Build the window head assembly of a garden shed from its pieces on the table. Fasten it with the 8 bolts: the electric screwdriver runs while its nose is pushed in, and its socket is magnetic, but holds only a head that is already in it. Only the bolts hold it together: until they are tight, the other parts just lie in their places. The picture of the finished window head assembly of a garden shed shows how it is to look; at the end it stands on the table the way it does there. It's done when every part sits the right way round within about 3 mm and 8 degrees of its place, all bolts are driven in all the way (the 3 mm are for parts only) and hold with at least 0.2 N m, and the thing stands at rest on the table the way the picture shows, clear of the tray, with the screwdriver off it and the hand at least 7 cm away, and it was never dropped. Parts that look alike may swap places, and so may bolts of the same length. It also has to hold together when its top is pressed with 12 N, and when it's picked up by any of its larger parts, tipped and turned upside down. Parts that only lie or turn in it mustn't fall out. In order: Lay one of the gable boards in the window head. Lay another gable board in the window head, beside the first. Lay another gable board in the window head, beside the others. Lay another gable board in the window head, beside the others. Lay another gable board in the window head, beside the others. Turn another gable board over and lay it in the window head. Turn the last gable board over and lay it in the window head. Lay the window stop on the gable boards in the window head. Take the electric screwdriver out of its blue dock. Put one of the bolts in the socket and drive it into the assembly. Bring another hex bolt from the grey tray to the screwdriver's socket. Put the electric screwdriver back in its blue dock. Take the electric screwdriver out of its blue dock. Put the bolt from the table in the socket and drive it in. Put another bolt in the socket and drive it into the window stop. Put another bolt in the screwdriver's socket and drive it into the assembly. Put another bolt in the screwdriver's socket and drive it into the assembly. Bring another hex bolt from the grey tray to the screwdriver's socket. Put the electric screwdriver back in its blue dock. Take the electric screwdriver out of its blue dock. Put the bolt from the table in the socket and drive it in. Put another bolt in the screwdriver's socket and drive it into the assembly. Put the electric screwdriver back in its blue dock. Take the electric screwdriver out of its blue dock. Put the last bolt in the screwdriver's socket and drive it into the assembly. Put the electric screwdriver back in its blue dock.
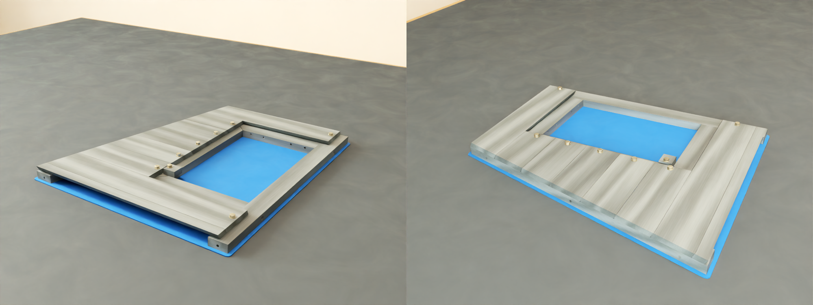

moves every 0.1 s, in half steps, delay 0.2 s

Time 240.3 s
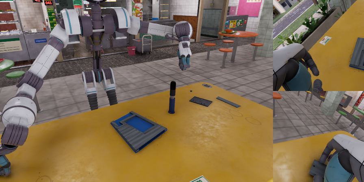C524 R338668413491599486410499544020t525531633i526587635m509556579e337601517 L571590530501600501490499600002t524458634i526425636m509446592e590555667

R533468524499468502500
R536478528499464502500
R537486529499464502500
R538490531497464501500i501493497e449494529
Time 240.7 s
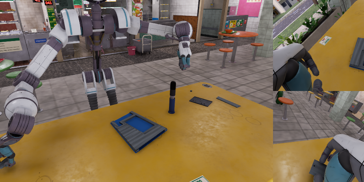C524 R345662417493598483403497525019t524532633i525587636m509556579e327602523 L572590530501600500490500600002t524458634i526425636m509446592e590555667

R545490532498462499500
R550488535500462500500
R554490536500464500500
R555492537497464501500
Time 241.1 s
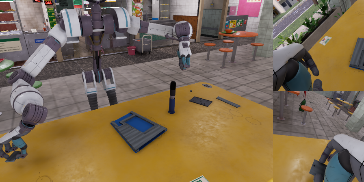C524 R354659424497598480400496497019t525532633i525587636m509556579e317600529 L571590530501600501490499600002t524458634i526425636m509446592e590555667

R557492538497464501500
R561492540500466500500e473490514
R563494541500466500500
R563496545498464499500
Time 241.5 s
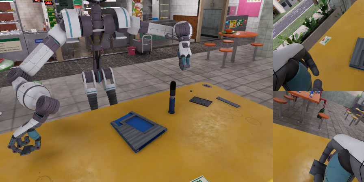C524 R369657434502598478406494467019t525532633i525587636m509556579e311599533 L571590530501600501490499600002t524458634i526425636m509446592e590555667

R566498549498464499500
R566494547497466501500e486492507
R568494548499466502500
R568494548499464502500
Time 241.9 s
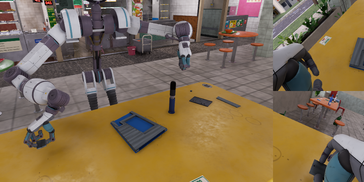C524 R382656443506597477416493446019t525532633i525587636m509556579e308598536 L571590530501600501490499600002t524458634i526425636m509446592e590555667

R568498548500464500500
R568500548498466499500e496498503
R571498547498466499500t500505498
R573498548498466499500t500502499i501496498m500500501
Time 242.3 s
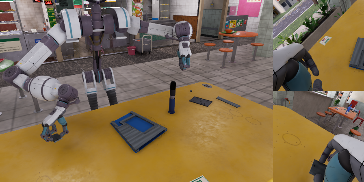C524 R397655453510597478433491426019t525532633i525587636m509556579e307598537 L571590530501600501490499600002t524458634i526425636m509446592e590555667

R573498548497466501500m500499503
R573498548499466502500m500499505e507504494
R573500548500464500500i500497499
R573502548498464499500m500500503
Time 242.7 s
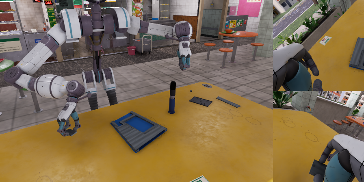C524 R413654464514597480454488412019t524531633i525586635m509555581e309600536 L571590530501600501490499600002t524458634i526425636m509446592e590555667

R572502549498466499500m500500502e512510497
R570500548500466500500
R567498545499464502500
R568500543497464501500e512504493
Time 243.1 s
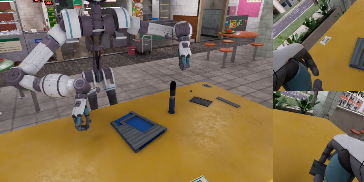C524 R429655475518597483479487403019t524531633i525587635m509555585e312602535 L571590530501600501490499600002t524458634i526425636m509446592e590555667

R565502544498464499500
R564502543500464500500
R563504541500464500500
R560506537498464499500e515500487
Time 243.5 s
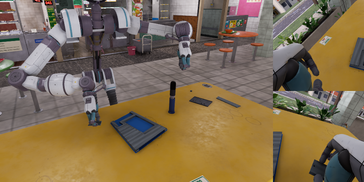C524 R445655486521597487509485402019t524531633i525587635m509555585e316603534 L571590530501600501490499600002t524458634i526425636m509446592e590555667

R556508535498464499500
R554508532500464500500
R550508530500464500500
R547506527498464499500e512488479
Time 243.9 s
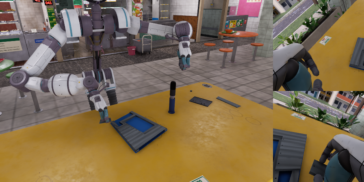C524 R456656493522597491532484407019t524531633i525587635m509555585e319604531 L571590530501600501490499600002t524458634i526425636m509446592e590555667

R542508524497462501500
R538512522499462502500
R536518522500464500500
R534526521500468500500
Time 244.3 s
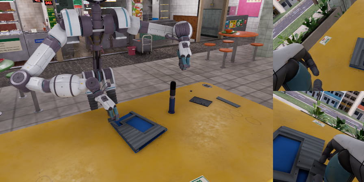C524 R466658499522597496557483420019t524531633i525587635m509555585e323602526 L571590530501600501490499600002t524458634i526425636m509446592e590555667

R524534516500476500500
R511536505
R500530500
R496520498
